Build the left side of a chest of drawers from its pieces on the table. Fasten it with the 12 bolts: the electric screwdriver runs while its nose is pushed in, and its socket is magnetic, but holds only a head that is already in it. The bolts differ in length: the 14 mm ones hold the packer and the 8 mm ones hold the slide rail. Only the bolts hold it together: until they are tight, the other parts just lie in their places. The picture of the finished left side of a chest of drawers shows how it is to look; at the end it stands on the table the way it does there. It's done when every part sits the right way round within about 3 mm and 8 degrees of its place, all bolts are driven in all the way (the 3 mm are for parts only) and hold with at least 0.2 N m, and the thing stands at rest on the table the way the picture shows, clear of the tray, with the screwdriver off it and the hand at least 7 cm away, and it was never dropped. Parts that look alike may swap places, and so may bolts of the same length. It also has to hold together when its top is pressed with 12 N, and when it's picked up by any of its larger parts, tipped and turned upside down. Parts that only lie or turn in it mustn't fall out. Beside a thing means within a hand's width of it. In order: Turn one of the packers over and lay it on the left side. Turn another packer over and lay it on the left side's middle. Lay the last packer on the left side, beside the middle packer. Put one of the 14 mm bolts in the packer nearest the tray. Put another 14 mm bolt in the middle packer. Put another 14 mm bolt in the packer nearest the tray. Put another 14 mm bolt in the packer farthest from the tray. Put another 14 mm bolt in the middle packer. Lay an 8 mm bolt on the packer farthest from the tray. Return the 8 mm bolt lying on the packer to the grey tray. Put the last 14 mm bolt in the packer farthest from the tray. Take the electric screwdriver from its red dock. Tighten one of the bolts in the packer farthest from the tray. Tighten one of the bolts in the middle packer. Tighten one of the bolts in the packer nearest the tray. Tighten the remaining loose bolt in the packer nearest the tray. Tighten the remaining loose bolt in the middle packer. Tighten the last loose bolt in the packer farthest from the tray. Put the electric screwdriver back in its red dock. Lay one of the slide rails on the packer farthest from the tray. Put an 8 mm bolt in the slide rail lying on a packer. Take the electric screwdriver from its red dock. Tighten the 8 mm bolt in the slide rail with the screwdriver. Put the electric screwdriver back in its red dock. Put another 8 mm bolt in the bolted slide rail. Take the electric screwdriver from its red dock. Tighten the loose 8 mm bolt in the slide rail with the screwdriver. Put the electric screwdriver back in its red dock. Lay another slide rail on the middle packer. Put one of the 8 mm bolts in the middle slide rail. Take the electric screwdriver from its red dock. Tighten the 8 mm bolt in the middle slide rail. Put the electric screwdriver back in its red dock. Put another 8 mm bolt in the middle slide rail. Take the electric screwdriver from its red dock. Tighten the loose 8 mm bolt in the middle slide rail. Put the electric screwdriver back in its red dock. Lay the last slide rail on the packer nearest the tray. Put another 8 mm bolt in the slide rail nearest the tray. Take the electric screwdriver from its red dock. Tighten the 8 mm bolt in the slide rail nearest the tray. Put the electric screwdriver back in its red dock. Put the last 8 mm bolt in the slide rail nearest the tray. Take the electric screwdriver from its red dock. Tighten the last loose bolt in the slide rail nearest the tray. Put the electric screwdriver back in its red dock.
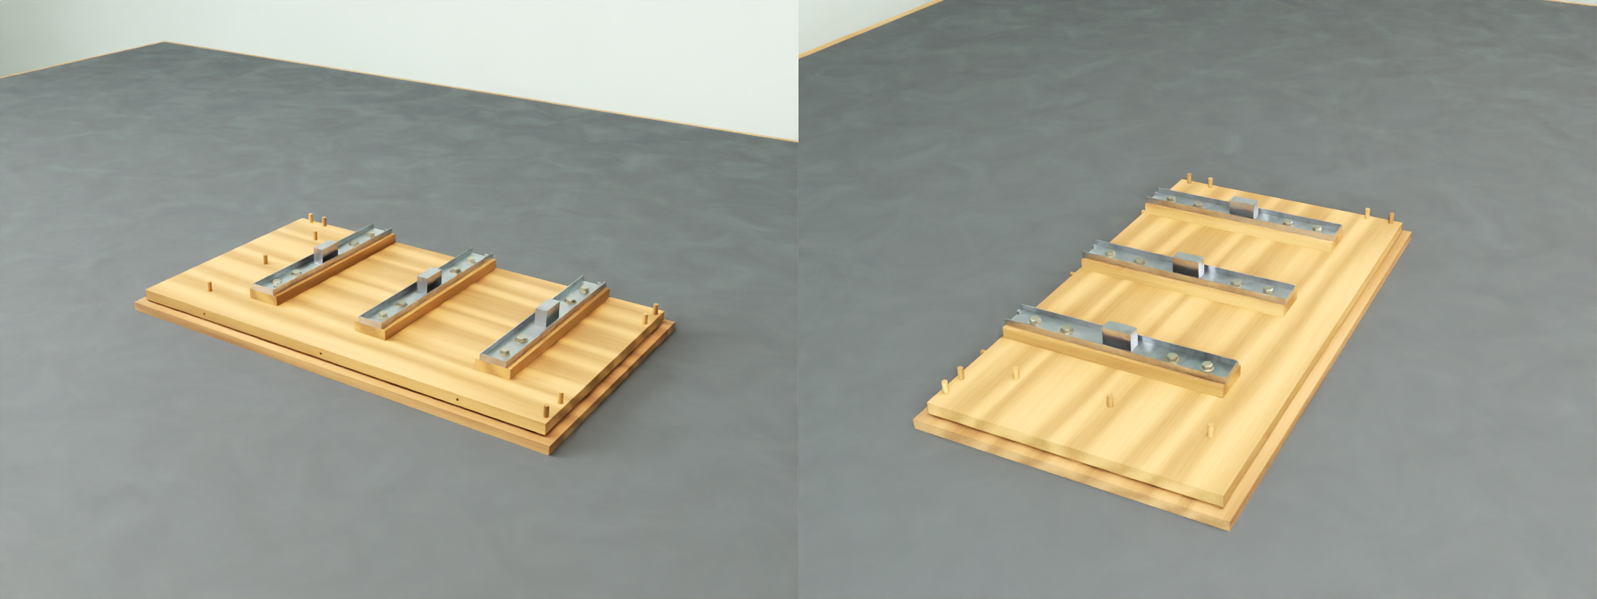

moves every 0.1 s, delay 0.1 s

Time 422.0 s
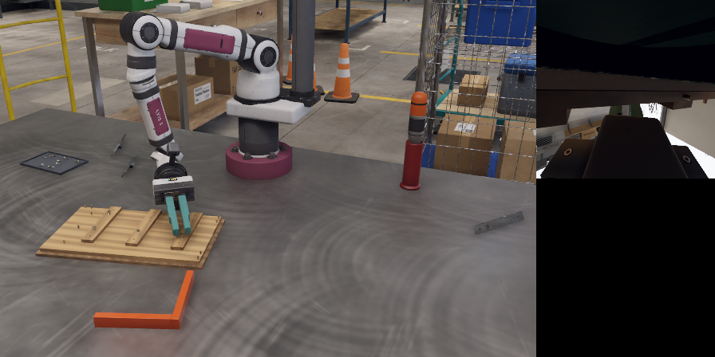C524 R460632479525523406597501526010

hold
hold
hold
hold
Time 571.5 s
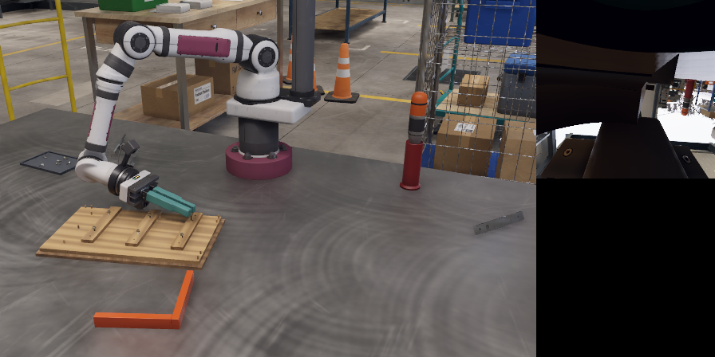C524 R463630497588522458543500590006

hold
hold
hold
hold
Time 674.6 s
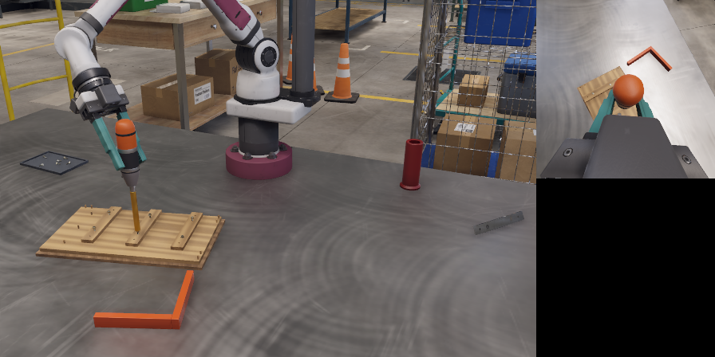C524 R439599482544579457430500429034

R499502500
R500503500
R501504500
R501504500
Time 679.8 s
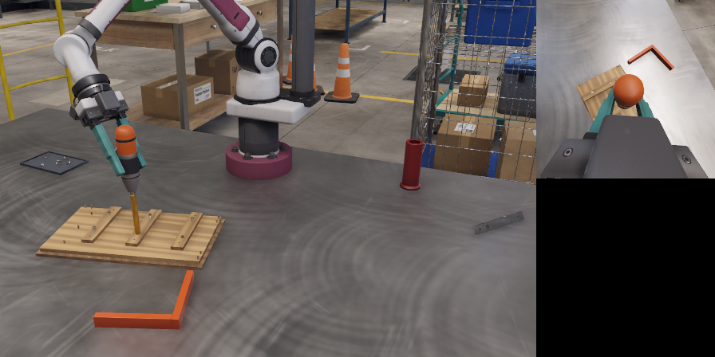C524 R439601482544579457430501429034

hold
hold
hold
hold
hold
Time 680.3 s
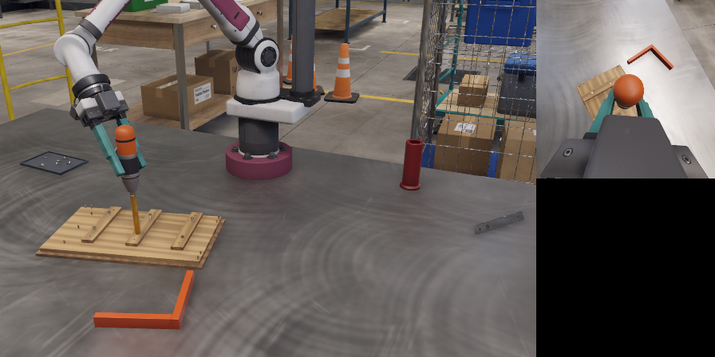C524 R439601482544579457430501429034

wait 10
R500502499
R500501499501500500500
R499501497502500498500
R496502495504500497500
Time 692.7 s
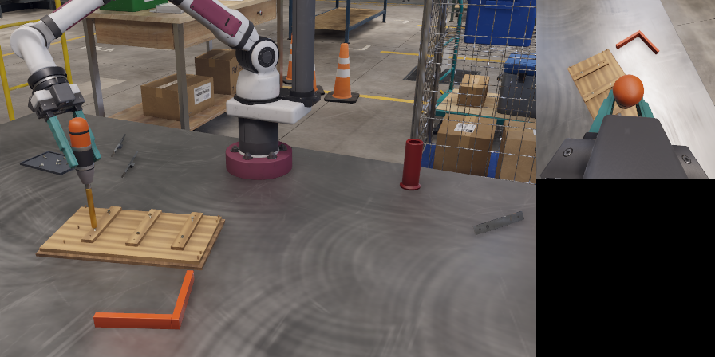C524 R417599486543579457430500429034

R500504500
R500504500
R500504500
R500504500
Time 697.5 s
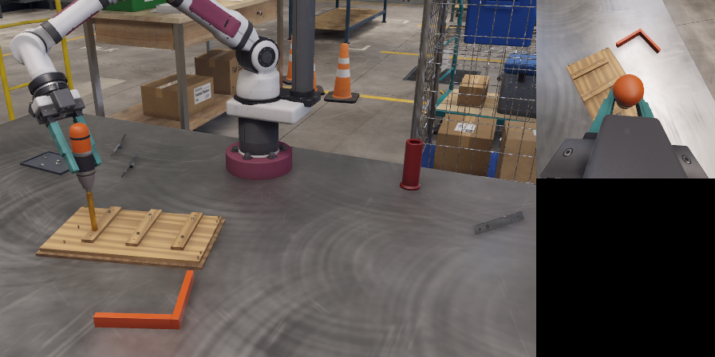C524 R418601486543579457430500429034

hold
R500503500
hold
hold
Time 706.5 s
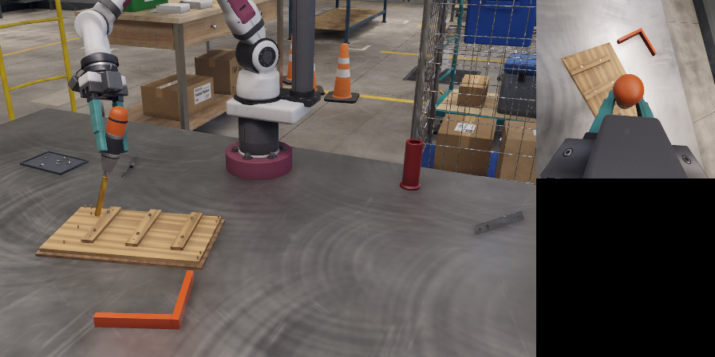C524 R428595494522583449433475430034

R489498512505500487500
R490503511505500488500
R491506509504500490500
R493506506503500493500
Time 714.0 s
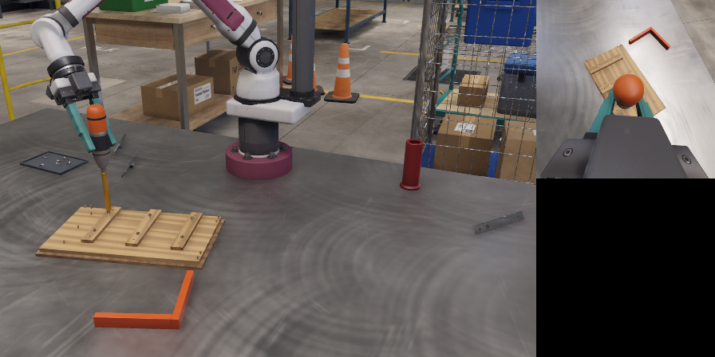C524 R421597501542580457430499429034

R498500503
R498501502
R499501501
hold
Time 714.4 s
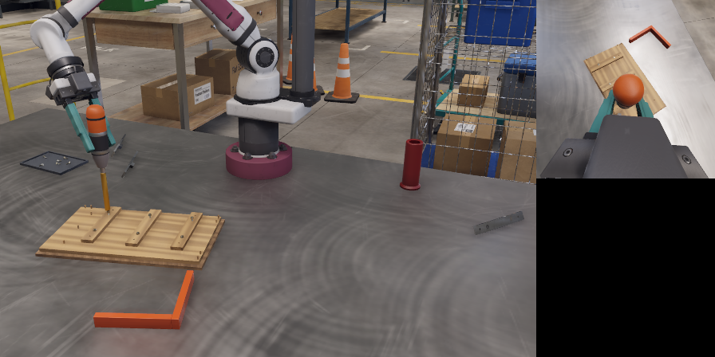C524 R420598502542580458430499429034

R500500501
R500501501
hold
R500501500
R500501501
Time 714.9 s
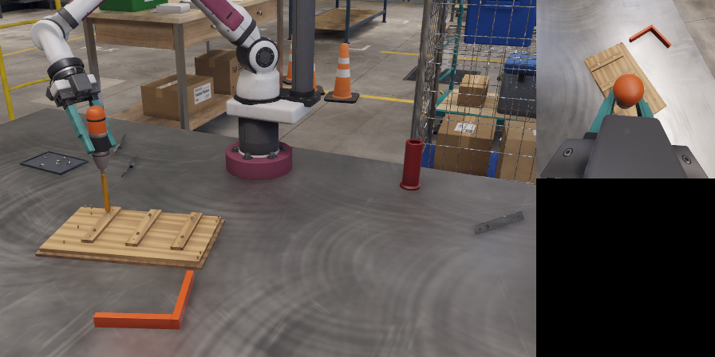C524 R420599502542580458430499429034

R500501501
R500501500
R500501500
R500501500
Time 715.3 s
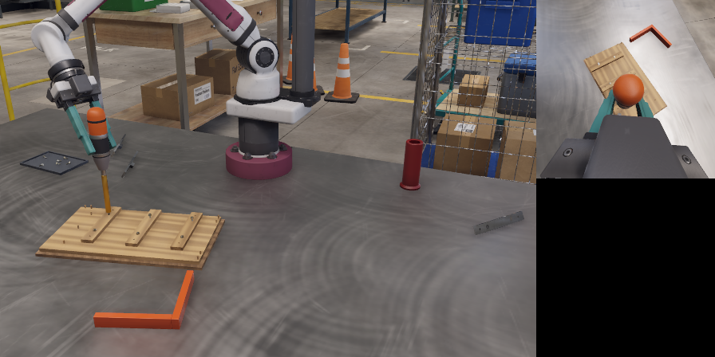C524 R421599502542580457430499429034

hold
R500502500
R500503500
R500503501
R500503501
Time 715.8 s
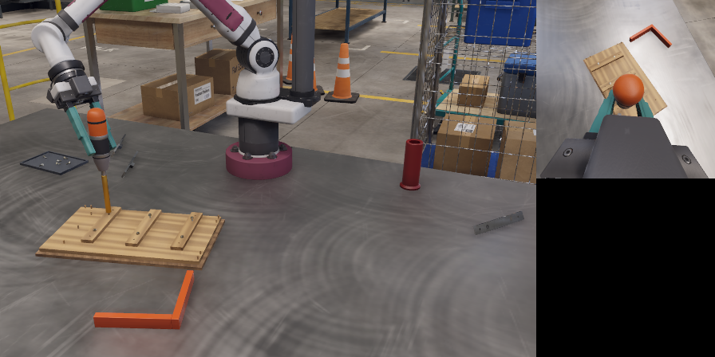C524 R421600503542580457430499429034

R500504500
hold
hold
R500503500
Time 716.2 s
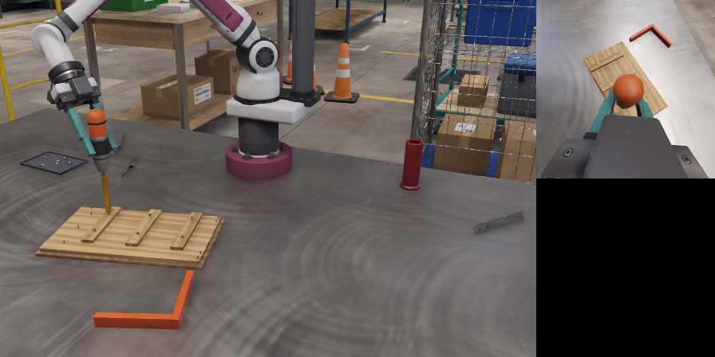C524 R421600502543580457430499429034

hold
hold
R500503500
hold
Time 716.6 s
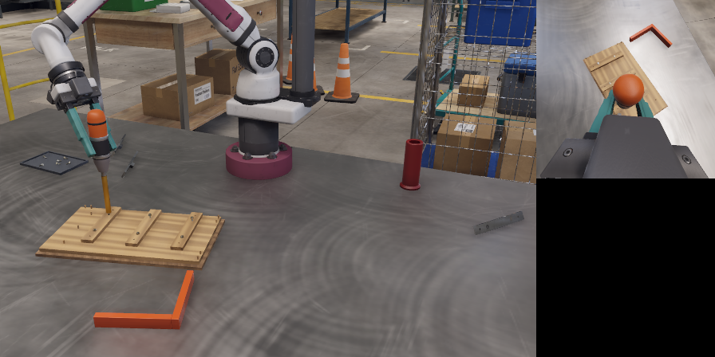C524 R420600502543580457430499429034

hold
R499503500
hold
R500503500
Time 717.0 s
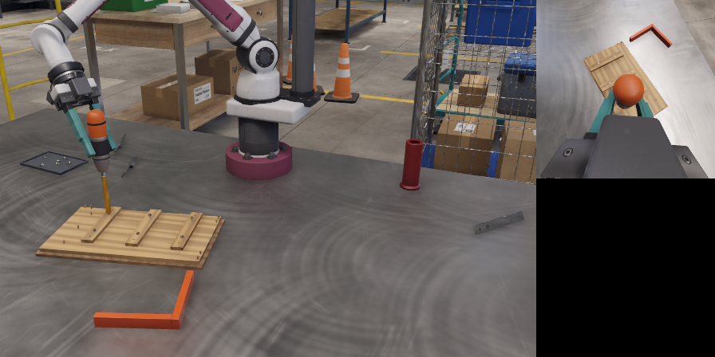C524 R420600502543580457430500429034

hold
hold
R500503501
hold
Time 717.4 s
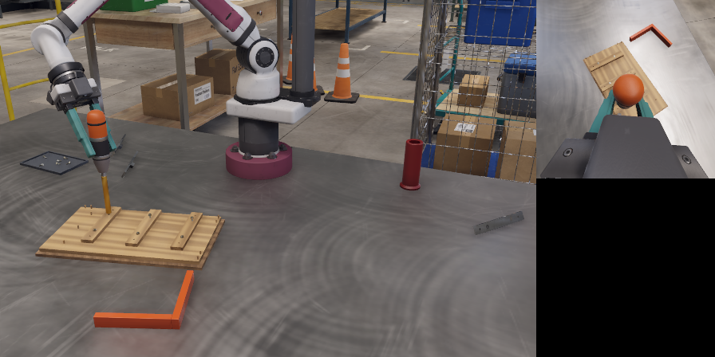C524 R420601503543579457430499429034

R500503500
hold
hold
hold
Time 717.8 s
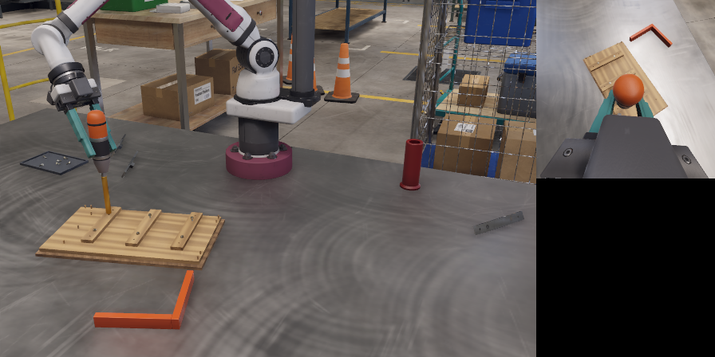C524 R420601502543580457430499429034

R501503500
R500503500
hold
hold
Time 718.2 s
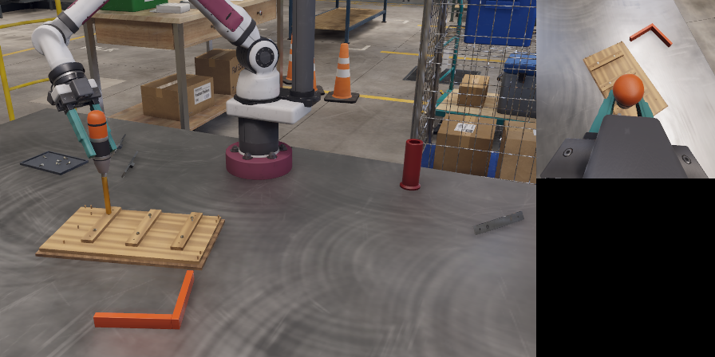C524 R420601502543580457430499429034

R500503500
hold
R500503500
hold
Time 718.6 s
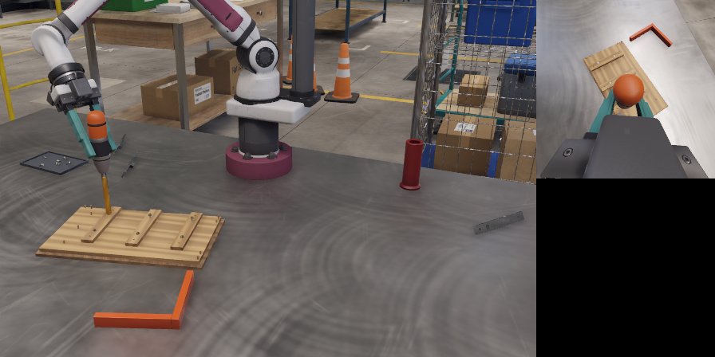C524 R420601502543580457430499429034

R500504500
hold
hold
hold
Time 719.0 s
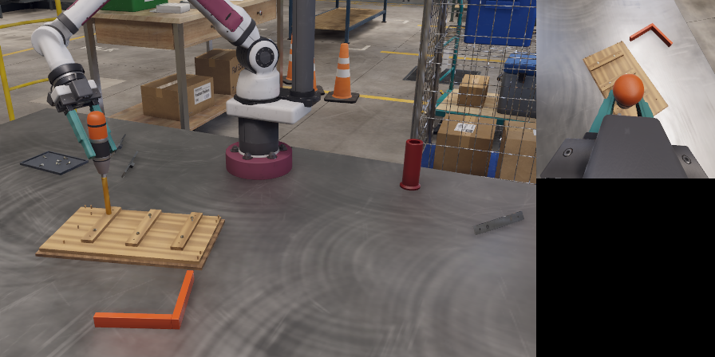C524 R420601502543580457430499429034

hold
hold
hold
R501503500
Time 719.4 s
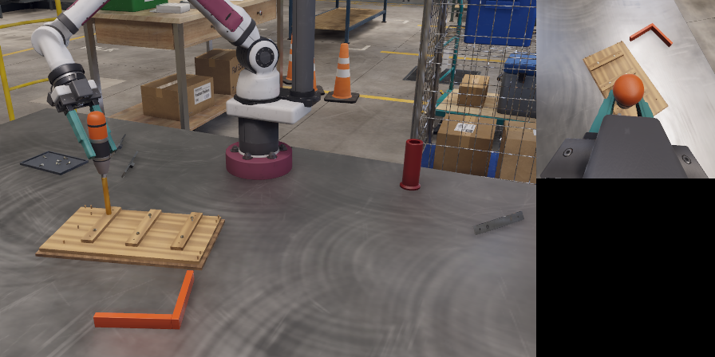C524 R420601502543580457430499429034

hold
hold
R499503500
hold
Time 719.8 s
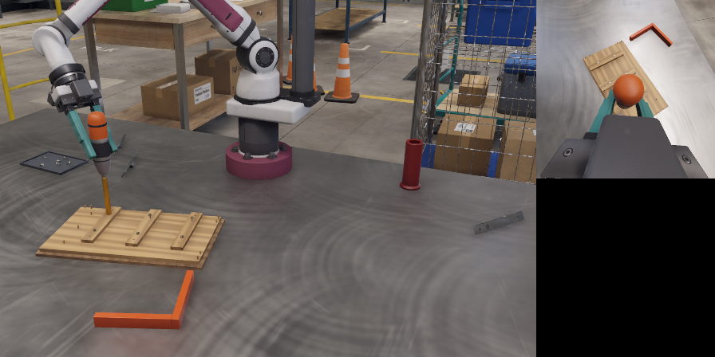C524 R420601502543580457430499429034

hold
hold
R500503500
hold
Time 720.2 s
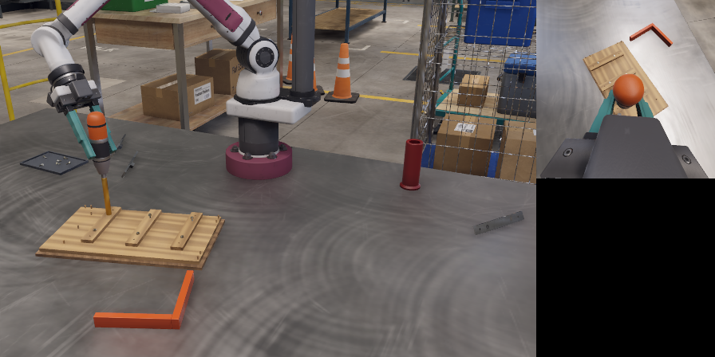C524 R420601502543580458430499428034

hold
R500503501
hold
hold
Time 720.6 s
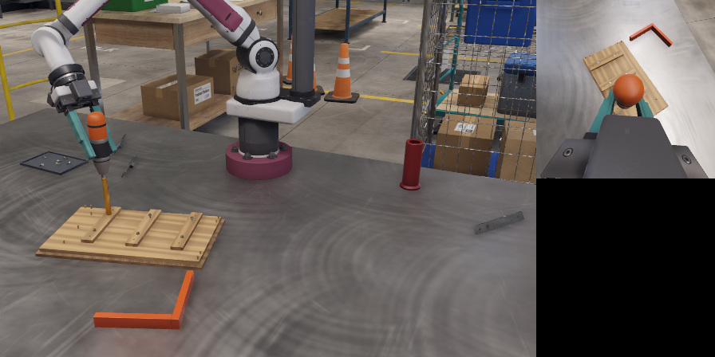C524 R420601502543579457430499429034

R500503500
hold
hold
hold
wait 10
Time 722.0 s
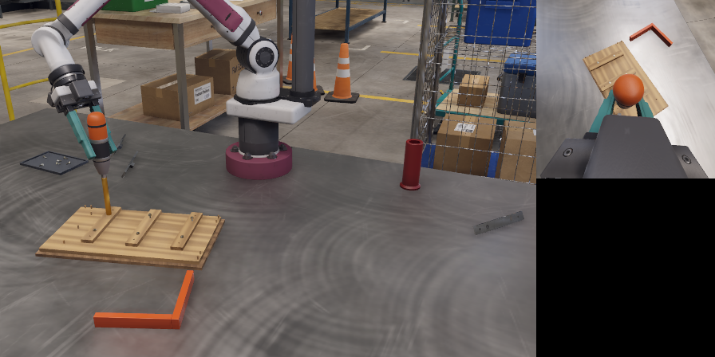C524 R420602502543580457430499429034

R500502500501500501500
R500501498502500501500
R500501496504500500500
R498502494506500499500
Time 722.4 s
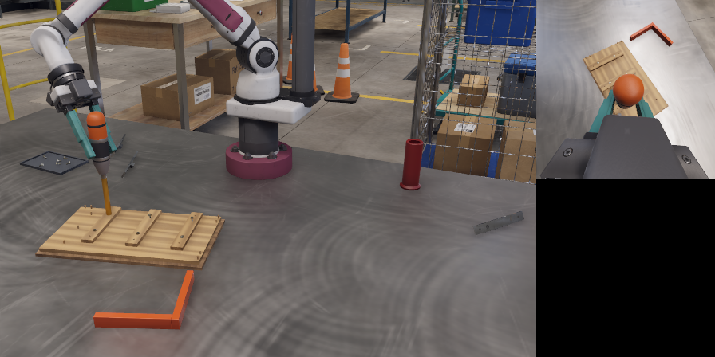C524 R420601501543581460430502429034

R497502492507500497500
R496503489509500497500
R496503488509501497500
R496503488509501496500
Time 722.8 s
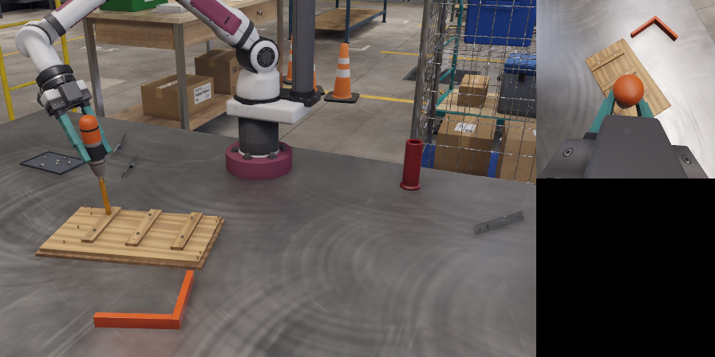C524 R418601497547583471430516430034

R496504488509501496500
R496505487509501496500
R496505488508500496500
R497505490506500496500
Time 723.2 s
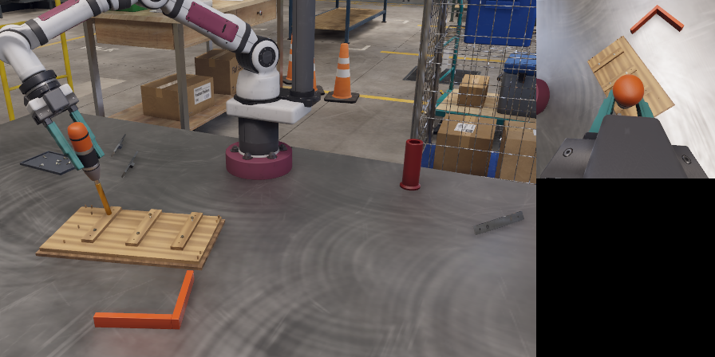C524 R417602493552584483432529433034

R498504492505501497500
R499503494503501498500
R499502496501501498500
hold
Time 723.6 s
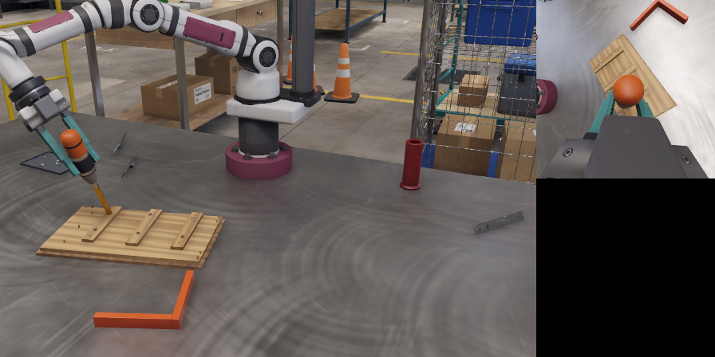C524 R416603490554583489432536436034

R500500499
R500498499
R500496498
R500493498
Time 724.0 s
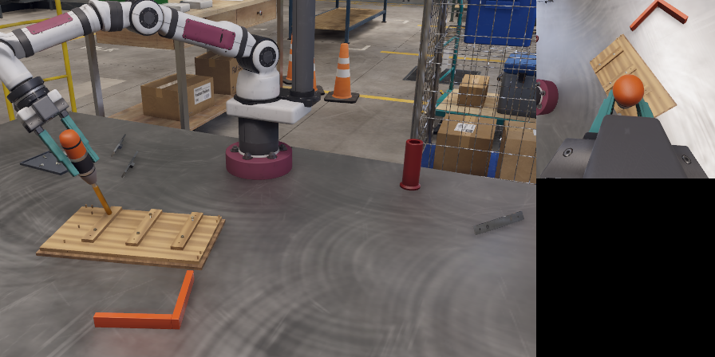C524 R416603490555583488432535435034

R501491500
R502490501
R505489501498500501500
R510488502496500502500
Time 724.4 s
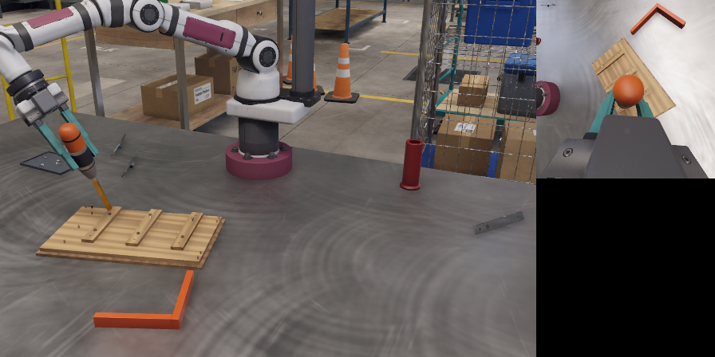C524 R417599490554583486432534435034

R519489505493499503500
R529490508490499503500
R534491510488500504500
R535493511487500505500
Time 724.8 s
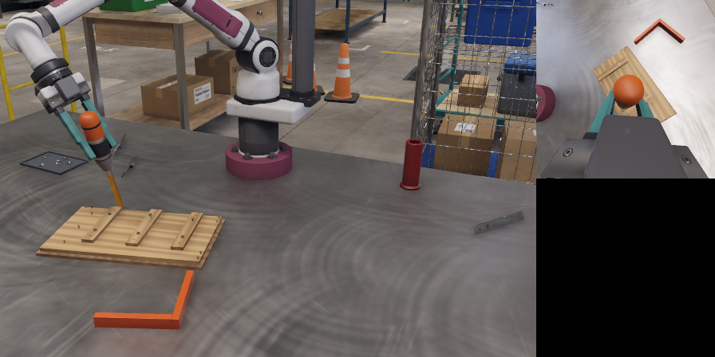C524 R430595493548583472430517431034

R533497511488500505500
R530502510489500504500
R523505508492499502500
R516504506494499502500
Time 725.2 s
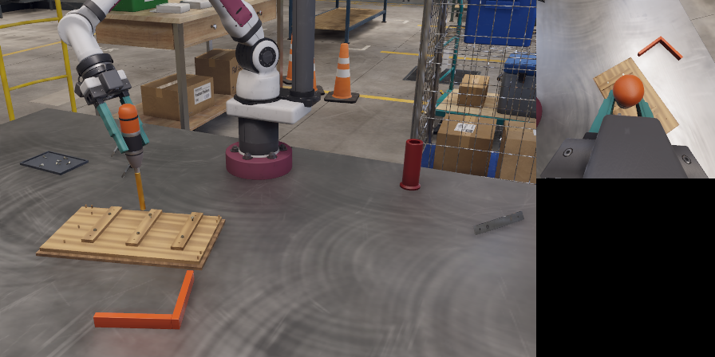C524 R441596497543580460429503429034

R510502503
R506500502498500500500
R503500501
hold
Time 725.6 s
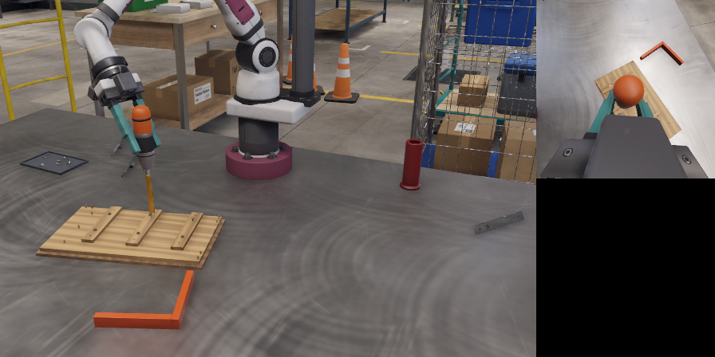C524 R444597498543580457429500429034

hold
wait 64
R498500502
R497500503
R497500503
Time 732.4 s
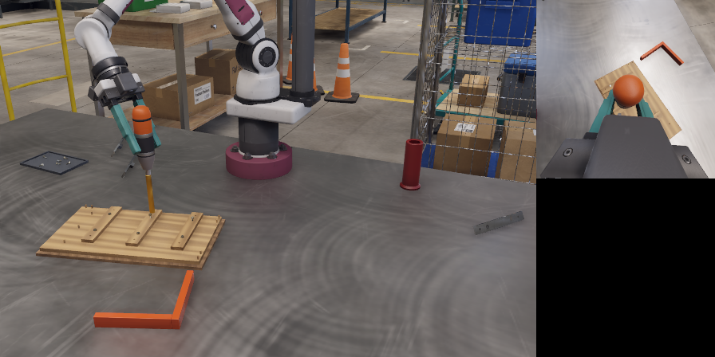C524 R443597498543580457429500429034

R498501503
R498501503
hold
R499500501
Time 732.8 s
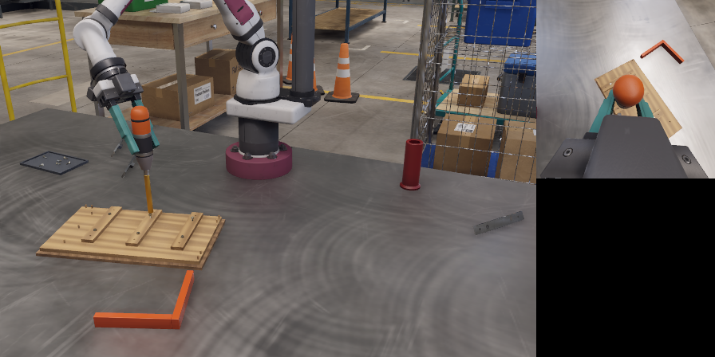C524 R442598499543580457429500429034

hold
R500500500
R500500499
R499501499
R499501500
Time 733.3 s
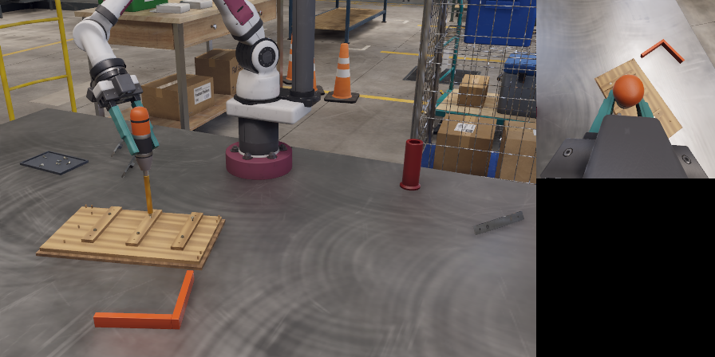C524 R442598499543580457429500429034

R500501500
R500501500
R500502500
hold
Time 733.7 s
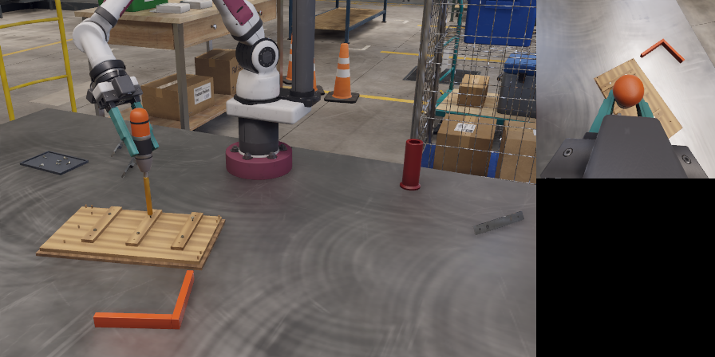C524 R442599499543580457429500429034

R500501500
R500502501
R500503501
R500503500
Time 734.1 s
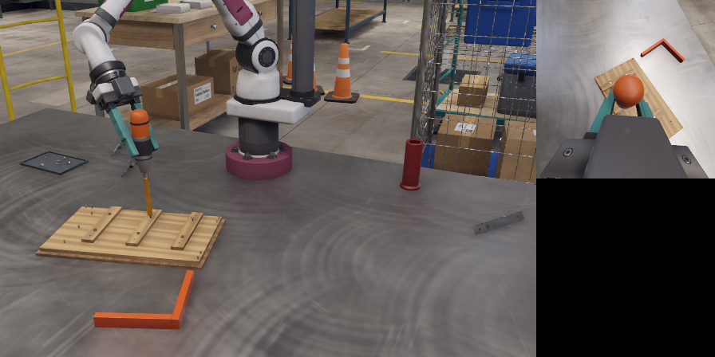C524 R442600499543579457429500429034

R500504500
R500505500
hold
R500504501
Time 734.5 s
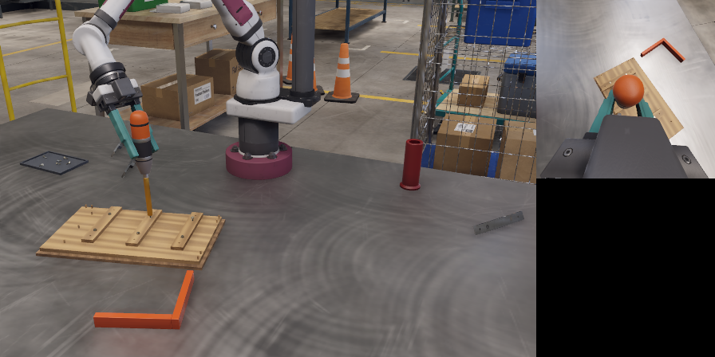C524 R442600499543579457429500429034

hold
hold
R501503500
hold
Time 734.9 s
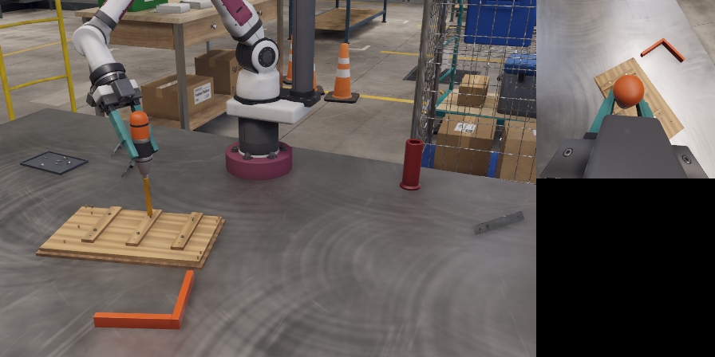C524 R442600499543579457429500429034

hold
R500502500
hold
hold
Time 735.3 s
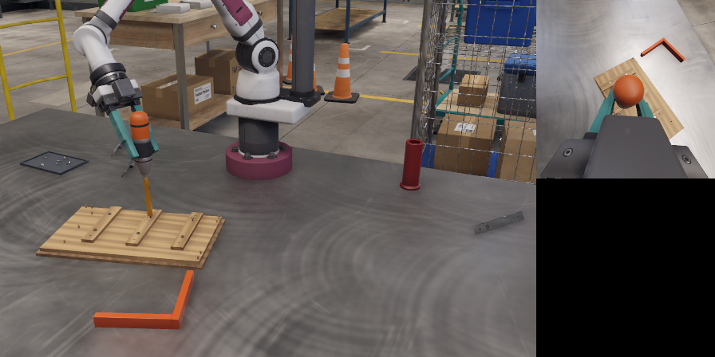C524 R442600499543579457429500429034

R500504501
hold
R501503500
hold
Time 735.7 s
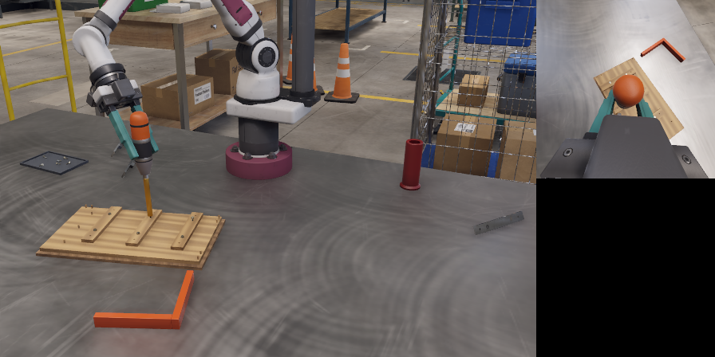C524 R442600499543579457429500429034

hold
R500503500
hold
hold
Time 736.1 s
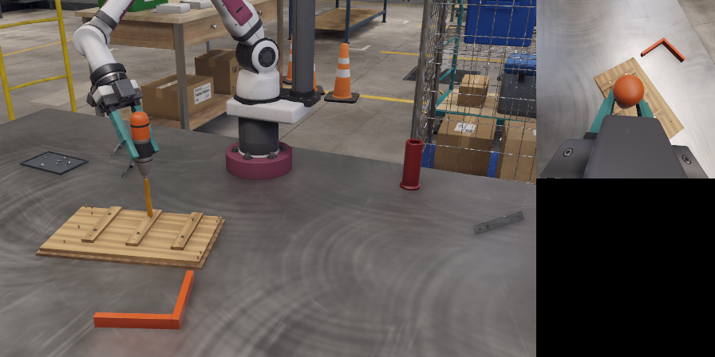C524 R442601499543579457429500429034

hold
R501503500
hold
hold
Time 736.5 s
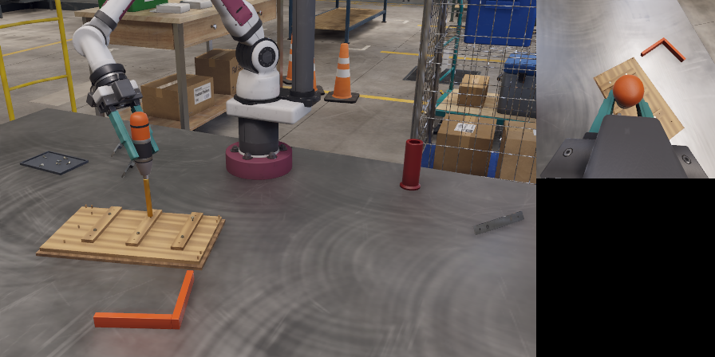C524 R442601499543579457429500429034

R500503500
hold
hold
R501503501
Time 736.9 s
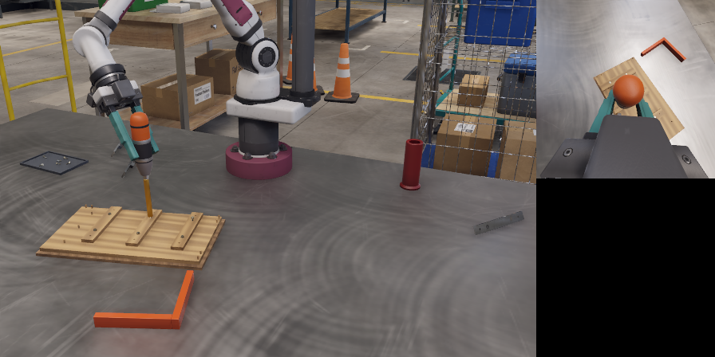C524 R442601499543579457429500429034

hold
hold
R500503500
hold
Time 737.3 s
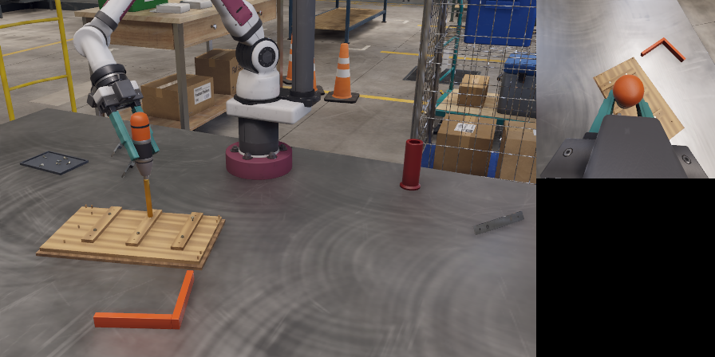C524 R442601499543579457429500429034

hold
R500503500
R500503499
hold
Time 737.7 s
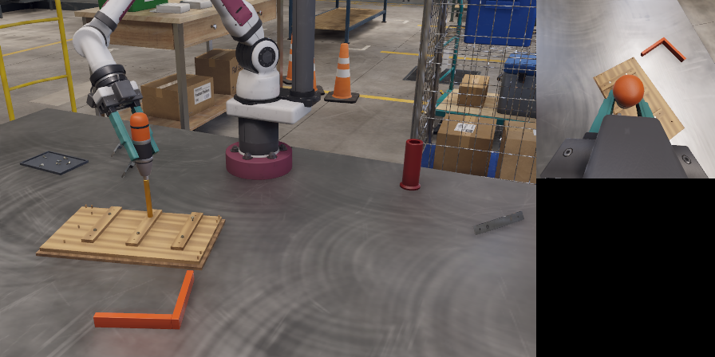C524 R442601499543579457429500429034

hold
hold
R501503500
hold
